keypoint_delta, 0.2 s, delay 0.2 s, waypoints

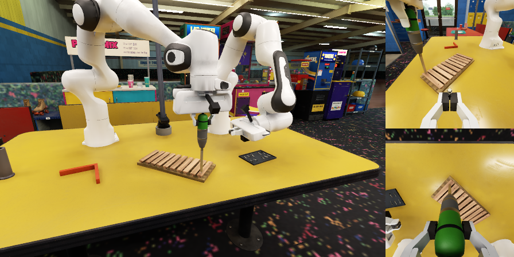R 36 176 633, 0 100 0, -95 0 -30, 36. L 175 265 784, -95 16 -26, -26 0 97, 2. Camera 401, 0 30 95, 100 -1 0

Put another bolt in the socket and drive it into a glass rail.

R500501500466500490535500512 L480506500502488486501488495
